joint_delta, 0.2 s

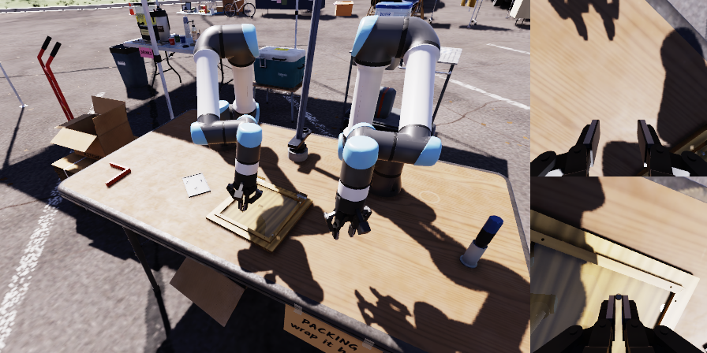R joints 34 25 98 125 99 17, 520 3 101, 12 -10 -99, 27 -95 13, 6. L joints -9 2 118 120 90 -150, 532 361 151, 0 0 -100, 63 -78 0, 40. Camera 1122 430 773, -70 -39 -60, -47 88 -3

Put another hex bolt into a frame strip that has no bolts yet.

R538522504609538504498
